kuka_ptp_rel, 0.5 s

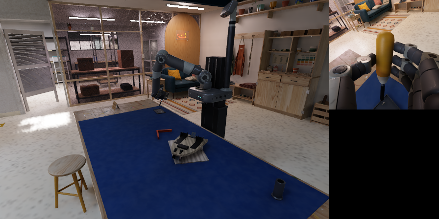R joints 29 59 -25 114 -95 64 -103, 151 -542 174, -70 -66 -28, -59 75 -30, 28, tips 0 -26 175, 30 25 177, 0 25 178, -30 25 178. Torso joints 811. Base. Camera 1134 1188 690, -47 -82 -33, -86 50 -2

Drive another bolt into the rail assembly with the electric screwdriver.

PTP_REL {A1 7.75, A2 -5.97, A3 3.34, A4 4.71, A5 2.50, A6 -9.12, A7 15.32}
GRIP(13.6)
SET_torso({t1 1.0})
